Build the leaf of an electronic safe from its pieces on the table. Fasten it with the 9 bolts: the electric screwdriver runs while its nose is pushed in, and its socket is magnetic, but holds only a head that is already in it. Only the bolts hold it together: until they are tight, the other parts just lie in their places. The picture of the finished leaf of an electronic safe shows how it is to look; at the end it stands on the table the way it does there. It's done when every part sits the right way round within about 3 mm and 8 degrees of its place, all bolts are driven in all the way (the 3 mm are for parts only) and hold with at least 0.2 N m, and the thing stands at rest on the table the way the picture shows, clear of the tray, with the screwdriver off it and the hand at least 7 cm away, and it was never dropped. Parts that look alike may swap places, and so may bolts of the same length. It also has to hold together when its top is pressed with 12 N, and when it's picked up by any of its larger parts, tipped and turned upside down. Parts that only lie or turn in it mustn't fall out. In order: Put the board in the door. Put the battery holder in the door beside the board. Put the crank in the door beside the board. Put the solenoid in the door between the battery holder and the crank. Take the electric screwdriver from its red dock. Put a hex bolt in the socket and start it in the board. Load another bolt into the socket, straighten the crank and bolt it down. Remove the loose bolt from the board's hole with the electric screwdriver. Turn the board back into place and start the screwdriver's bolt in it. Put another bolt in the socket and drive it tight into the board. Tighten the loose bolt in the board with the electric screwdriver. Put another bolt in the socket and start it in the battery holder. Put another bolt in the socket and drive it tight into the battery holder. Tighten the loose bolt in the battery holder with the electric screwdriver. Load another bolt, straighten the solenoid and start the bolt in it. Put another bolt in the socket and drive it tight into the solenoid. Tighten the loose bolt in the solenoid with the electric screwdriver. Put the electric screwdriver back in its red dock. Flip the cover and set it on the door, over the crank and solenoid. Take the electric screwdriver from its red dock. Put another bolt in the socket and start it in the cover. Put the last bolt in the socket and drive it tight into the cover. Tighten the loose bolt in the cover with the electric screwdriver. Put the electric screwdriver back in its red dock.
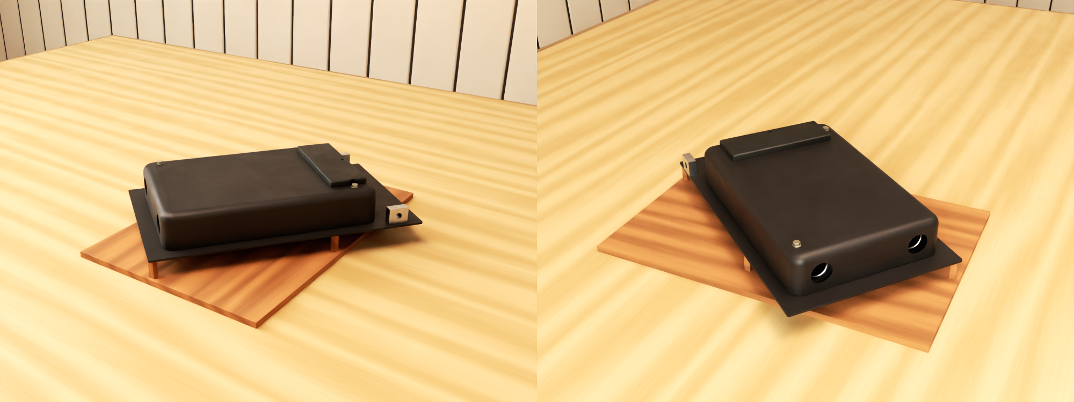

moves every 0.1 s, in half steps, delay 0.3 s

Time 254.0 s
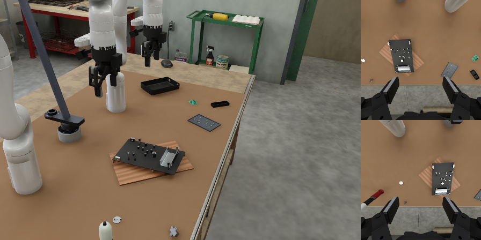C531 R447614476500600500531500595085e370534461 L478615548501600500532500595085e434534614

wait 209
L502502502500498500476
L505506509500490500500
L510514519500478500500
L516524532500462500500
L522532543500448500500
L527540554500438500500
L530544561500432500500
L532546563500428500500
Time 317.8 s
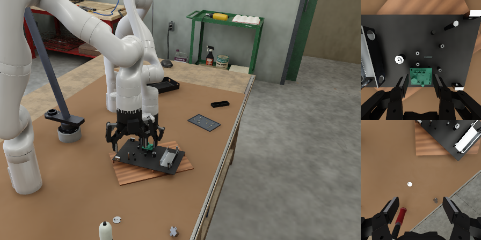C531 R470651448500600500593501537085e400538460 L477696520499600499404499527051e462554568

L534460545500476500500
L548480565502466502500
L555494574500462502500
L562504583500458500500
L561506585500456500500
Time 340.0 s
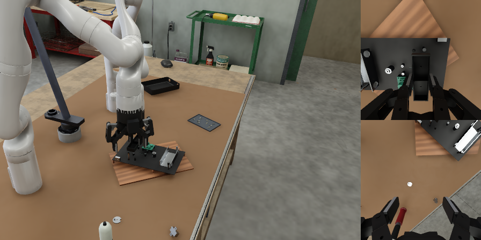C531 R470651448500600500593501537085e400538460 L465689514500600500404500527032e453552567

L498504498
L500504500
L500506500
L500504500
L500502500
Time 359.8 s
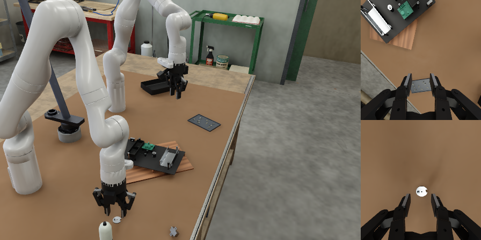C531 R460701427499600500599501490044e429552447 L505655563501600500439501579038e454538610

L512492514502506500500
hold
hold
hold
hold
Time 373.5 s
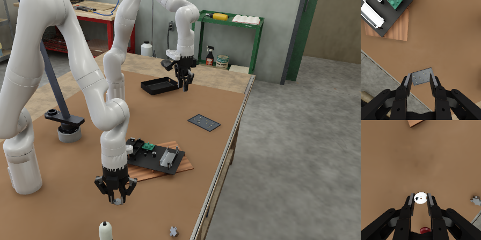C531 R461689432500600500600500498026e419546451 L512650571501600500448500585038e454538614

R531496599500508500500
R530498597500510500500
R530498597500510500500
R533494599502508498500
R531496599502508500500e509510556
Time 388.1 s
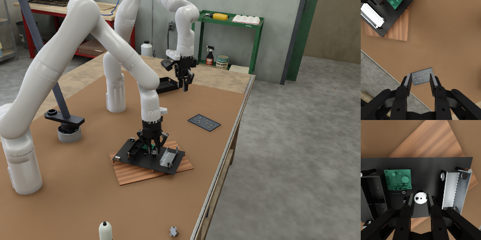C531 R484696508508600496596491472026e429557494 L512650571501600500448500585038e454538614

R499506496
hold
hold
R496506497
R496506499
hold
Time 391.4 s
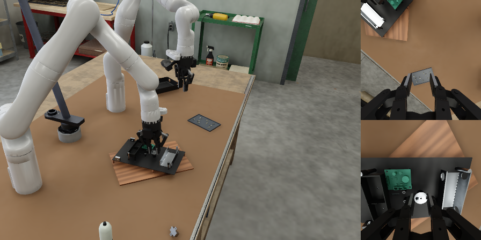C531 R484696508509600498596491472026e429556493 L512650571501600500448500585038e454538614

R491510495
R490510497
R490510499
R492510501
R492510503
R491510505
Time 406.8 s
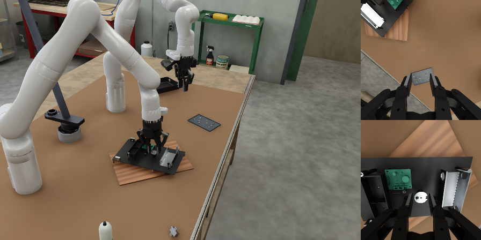C531 R484696508507600496596492472033e430557494 L512650571501600500448500585038e454538614

R502444482500504500520
R509452463502508500500
R514470441502514502500
R519490420504518503500
R522502410506520501500
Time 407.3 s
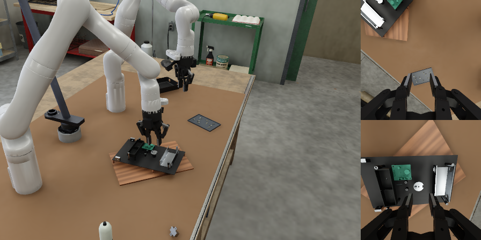C531 R484684506508600496595491470043e424552490 L512650571501600500448500585038e454538614

R523510402504522501500
R523512404504524501500
R523512402504524501500
R523510400506522501500e524510457
R521510402506522501500
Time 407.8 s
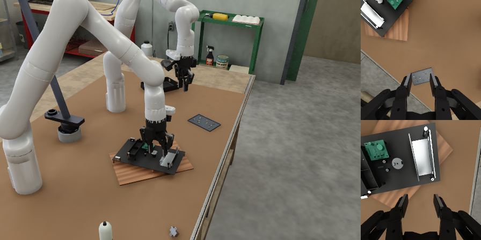C531 R490682484506600498588494454053e426550479 L512650571501600500448500585038e454538614

R521512400504522501500
R523512400504522501500
R523512402504522499500
R523510400504524499500
R523508402504524499500
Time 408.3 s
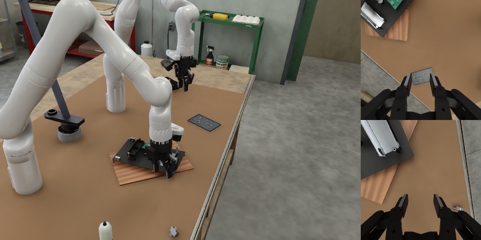C531 R496685458505600501577497436053e432553467 L512650571501600500448500585038e454538614

R521510402504522499500
R523512404504522499500
R520516408504522499500
R521520420504518499500
R514526439502514498500
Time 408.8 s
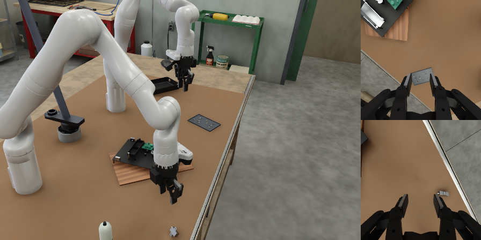C531 R502688433507600504562499422053e439558453 L512650571501600500448500585038e454538614

R511532463502508498500
R506536483500504498500
R503534492
R502526502
R502514500
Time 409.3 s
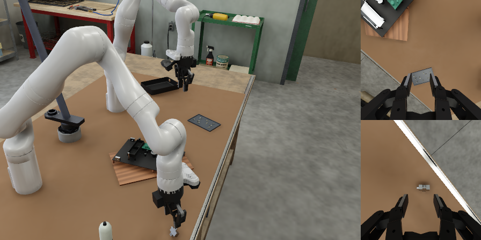C531 R506694417508599506552501414053e444566441 L512650571501600500448500585038e454538614

hold
hold
hold
hold
hold
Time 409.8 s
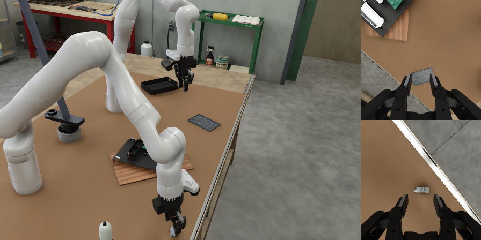C531 R507699416508599506551500414053e447569440 L512650571501600500448500585038e454538614

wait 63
R500502500500500502492
R502508502500502502500
R504516503
R504522503500502500500
R504522501500502500500e513514506
R504522503
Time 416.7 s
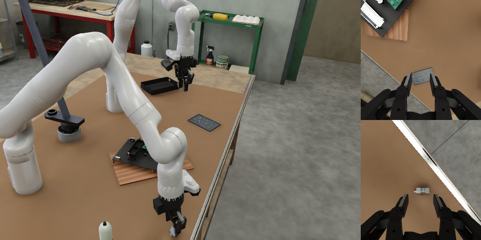C531 R507700416508600505551501414045e447569440 L512650571501600500448500585038e454538614

R502520500
R502512498
R502506500
R502504500
hold
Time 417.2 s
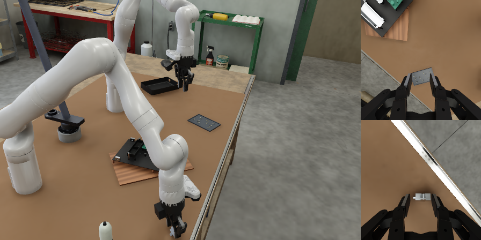C531 R508706417507600505550501413045e451573441 L512650571501600500448500585038e454538614

hold
R500500500
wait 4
R500500500500500500460
R500500500500500500460
R500500500500500500460
hold
R500502502500500500490
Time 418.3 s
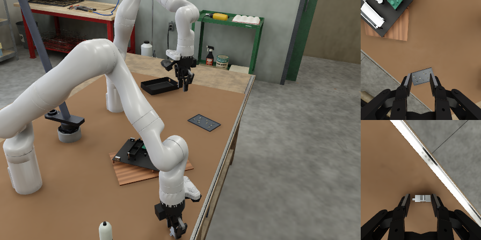C531 R508706417508600505550501413045e451573440 L512650571501600500448500585038e454538614

R500500500500500500490
R500500500500500500490
hold
hold
hold
hold
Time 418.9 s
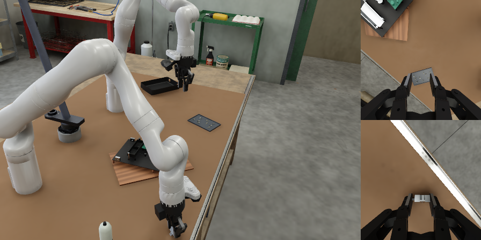C531 R508706417508600505550501413035e451573440 L512650571501600500448500585038e454538614

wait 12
L500500500500500500494
R500496500 L501500496498500502500
R500492500 L499500490494500503500
R500478500 L499502480487502508500
R500464500 L498502467478504513500
R502444502 L498504457471504520500
R499432508504500501500 L497502447465504524500
R497426522510500501500 L499504443460504525500
R495430538518500502500 L499502443460504525500
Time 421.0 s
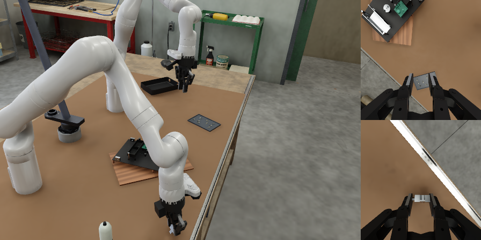C531 R508702417508600505550501413035e449571441 L511651567495600492449505586032e457539616

R494442562528498502500 L499504445460504527500
R491452580536498503500 L497502443460504527500
R490462593542498504500 L499502443460504527500
R489464597546498502500 L497500443462504527500
R489464597548498502500e497510465 L499502445462504527500
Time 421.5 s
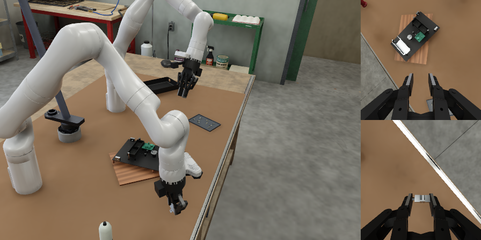C531 R507685425507598517550511414035e442563440 L511651553474588461449522583032e473546622

R487464597548498502500 L497502445462504527500
R487464599548498502500 L499502445462504527500
R489462597546498502500 L497500445462504527500
R489462601548498504500 L499502447464502528500
R488462603548498504500 L497502449466502528500
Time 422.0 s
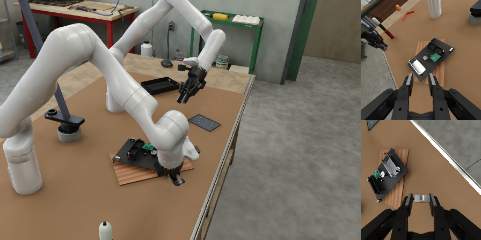C531 R504675450504585552551543426035e439564433 L511652538454563437445536576032e494561630

R489464599548498504500 L494502451471502524500
R489460599546498502500 L488504454476502517500
R487462599546498504500 L485504462485502510500
R487462597546498504500 L484504470493500505500
R488470587540498503500 L485502478498500502500
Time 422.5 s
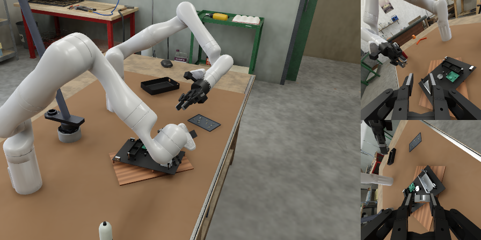C531 R501664475501558582550571450035e441569425 L510652525441529424438544565032e513585633

R492476574532500502500e525532493 L488504484
R495484554524500503500 L495504493
R495494540514500502500
R499498522506500501500
R500500512
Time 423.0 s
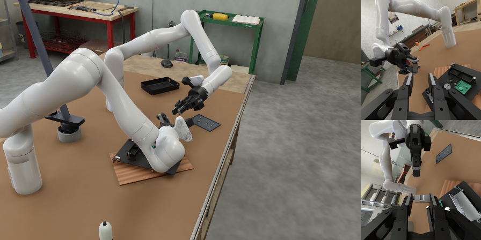C531 R498656499498526597549585479035e446577421 L507653517439520423437546562032e518592630

L500500500
R500502500
hold
hold
hold
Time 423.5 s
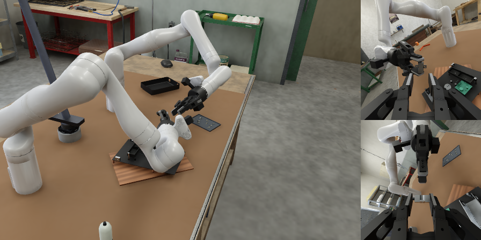C531 R497655505497519598548587485035e448580421 L506653517439520423436546562032e518592630

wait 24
L500500500500500500492
L496500497
L493502491
L486502484500500502500e502500486
L483504480
L479508477
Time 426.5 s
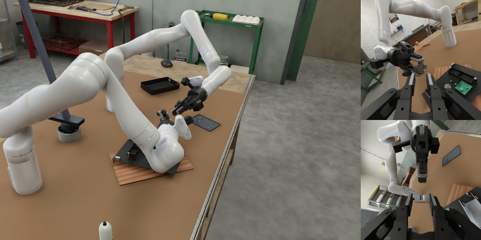C531 R497655505497519598548587484035e448580421 L506653517440520423436546562024e518591630

L479506475
L481506479498500502500
L488504484
L491504491
L493498493
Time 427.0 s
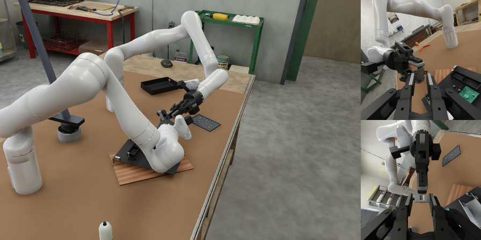C531 R497655505497519598548587484035e448580421 L501655511439519423436546562024e518592627

L497500496
L498500498
hold
hold
hold
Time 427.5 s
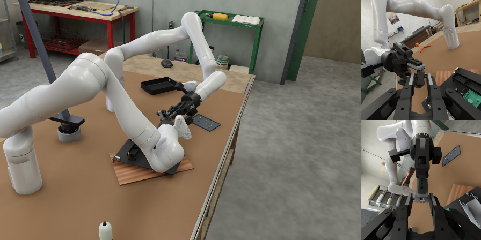C531 R497655505497519598548587484035e448580421 L500655509439518423436546562024e519593625

hold
hold
hold
L500500500500500500476
hold
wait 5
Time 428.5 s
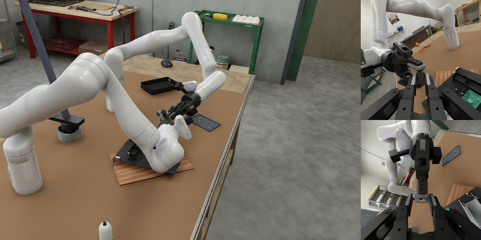C531 R497655505497519598548587484035e448580421 L500655509439518423436546561015e519593626

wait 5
R500500500500500500515
R500500500500500500514
hold
hold
hold
hold
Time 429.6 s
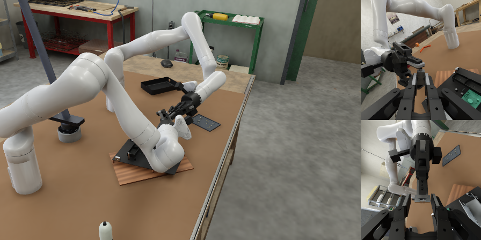C531 R497655505497519598548587485051e448580421 L500655509439519423436546562014e519593625

hold
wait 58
R501498496 L502500500
R501498490 L503498504
R501496476 L507498509502500500500
R499494462498498500500 L510500513506500501500
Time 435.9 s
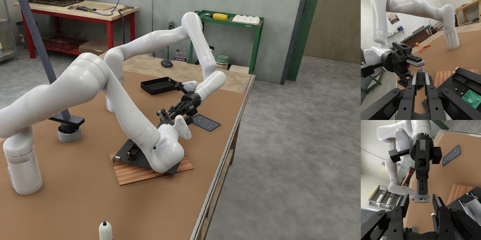C531 R497655505497519598548587485049e448580421 L500655509439519423436546562014e519593625

R497492449494494499500 L508502515513498506500
R489490444486484498500 L502506514527494510500
R483492443478476497500 L493512509539490513500e466436469
R476494450471470494500 L486516502544486516500e456424454
R473498458467464494500 L482520500548484518500
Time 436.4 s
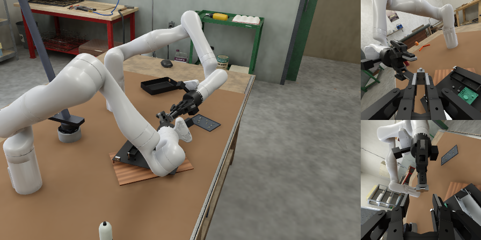C531 R497654497495521598548586484049e447579419 L501655511439521423435541563014e518591626

R473498462465462491500 L482520500548482516500
R473500460465462489500 L482518500549480515500
R473498462467464488500 L482518500547478514500
R474498464470464486500 L484518498545478514500
R476500465472464486500 L484518498543476512500
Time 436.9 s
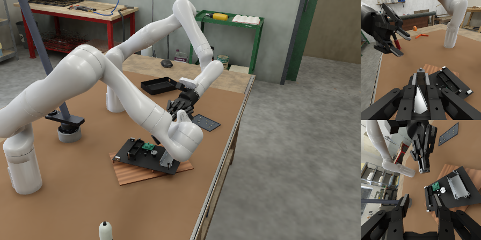C531 R491653484473545585558578477049e446575425 L498660512444541428423505563014e507574616

R478498467472464484500 L484516500541476511500
R478500465472466480500 L482516500539474509500
R478498465475466478500 L482518500539472509500e433458441
R476500465475466478500 L482518498539470507500e421458427
R477498463475464476500 L484516498539468507500e419464425
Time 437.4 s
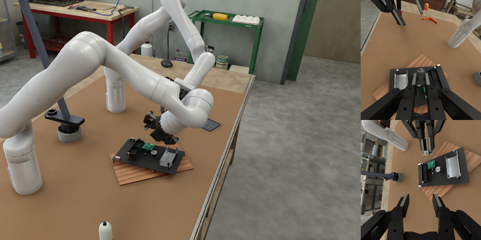C531 R485652474458569559574563478049e445569434 L494665512451561438413473541014e495562605

R479496463477464475500 L484516498539466507500e418472431
R479496463479466475500 L482516498538466505500e420478435
R478498465481468473500 L484516498534466502500e421482439
R478498467483468474500 L484518500534466502500e423488441
R480496467486468472500 L484518500532466500500e425494444
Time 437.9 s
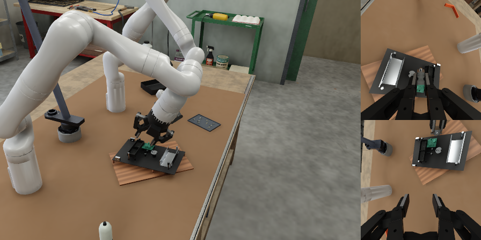C531 R479652464461587530590543492049e435557442 L489669512461577450410456503014e477553588

R480496467488470472500 L484516498530466500500e425498446
R482494465488470472500 L484516498531466498500e423502445
R484496470489472474500 L484518500531464498500e421506445
R485496474493476477500 L482518500529462496500e419512443
R487498478494480481500 L484518500527460495500e415518442
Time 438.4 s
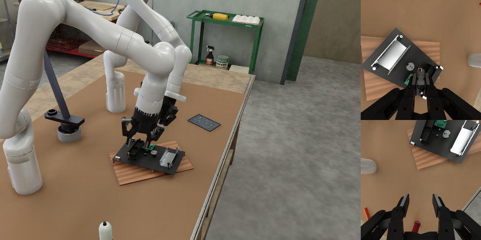C531 R474651455479597509597520515049e417545447 L485673511472589463417458463014e458550573

R490498485496486485500 L482518500527460494500e411526438
R493496491497490490500 L482518500527460492500e408536435
R497498492499494492500 L482520498527458492500e400548432
R499500496499496496500 L482524500526454489500e393566423
L482530500524456487500e399576428
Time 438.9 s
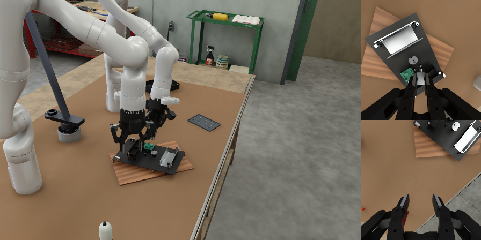C531 R470651449496600500594503534049e401539449 L481678512484596479436474428014e437554558

L486536498520464488500
L492542501515476492500
L496544501506486497500e484538470
L496540499
L500530500
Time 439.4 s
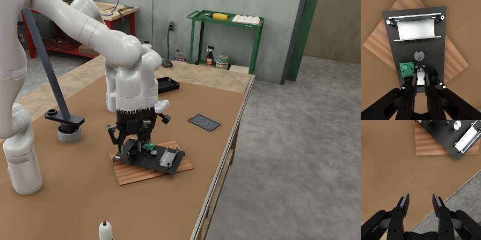C531 R470651448500600499593500537049e398538450 L476684511498600497467496406014e413569541

L502516500500500500500
L500508502
L498504500
hold
hold
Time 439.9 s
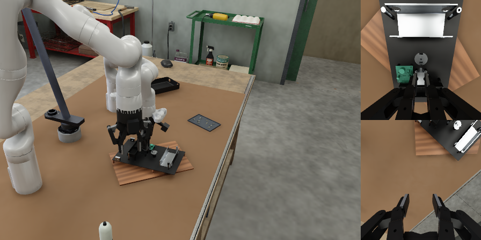C531 R470651448500600499593500537049e398538450 L476692511500600500473500404014e411575536

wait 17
L502500500
L502502498500500498500
L504502497
L502504498
hold
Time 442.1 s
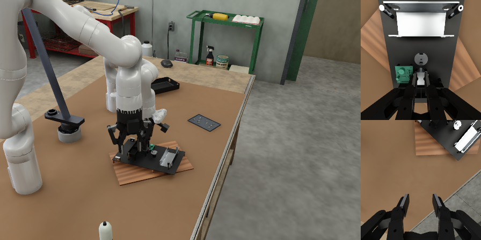C531 R470651448500600499593500537049e398538450 L475693511500600500473500404014e411576536

L500504500
L500504500
hold
L500504500
hold
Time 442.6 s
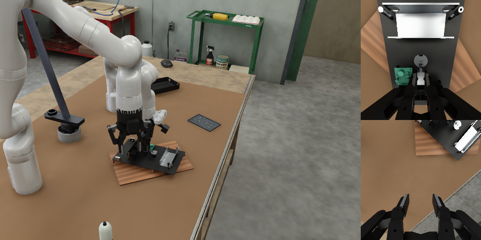C531 R470651448500600499593500537049e398538450 L476694511501600500473500404014e411576535

L500504500
hold
L500504502
L500504500
L500504500
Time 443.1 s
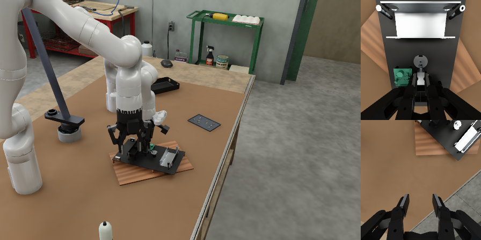C531 R470651448500600499593500537049e398538450 L476695511501600500473500404014e411577535

L500500500
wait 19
L500500500500500500514
L500500500500500500506
hold
hold
hold
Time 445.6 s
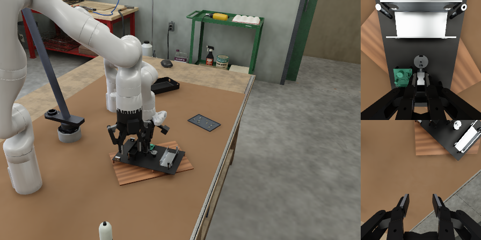C531 R470651448500600499593500537049e398538450 L476695511501600500473500404014e411577535

hold
hold
hold
hold
hold
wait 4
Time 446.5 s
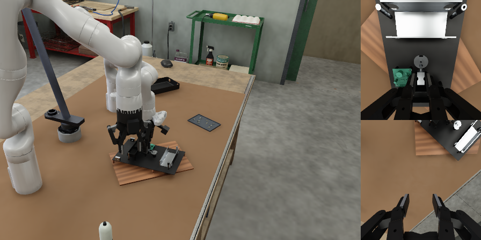C531 R470651448500600499593500537049e398538450 L476695511501600500473500404021e411577535

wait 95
R500500498500502500509 L500498500
R499498490500508500500 L500494500
R499494480500520500500 L500488500
R497488463500534500500 L500476500
R496484451500548500500 L500462500
R494482437500560500500 L504448503500498500500
R493482430500566500500 L509444511500494500490
R494480425500570500500 L521448525500488500500
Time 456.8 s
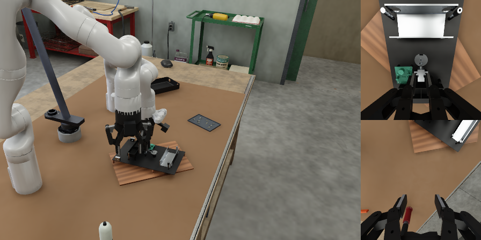C531 R470649442500600499598500520058e398538450 L476692511501600500473500404021e411575536

R496480427500568500500 L535462543502482500500e515484512
R495482429500568500500 L550482561502476500500
R495482429500568500500 L557496570500472500500
R494482427500570500500 L562502577500468500500e547496498
R494480425500570500500 L560502577500466502500
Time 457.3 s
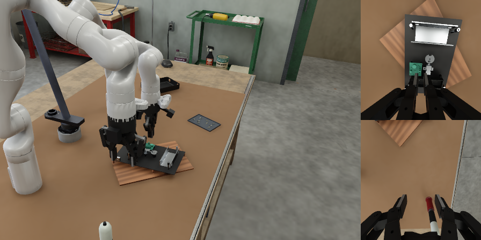C531 R468644424500600500592500460058e398538448 L481679518501600500483500401011e412569541

R494480427500568500500 L564504577500466500500
R495482429500568500500 L562506577500468500500e557506495
R494482427500570500500 L562506577500468500500
R494480427500568500500 L564506579502466500500
R494480427500568500500 L564504577500466500500
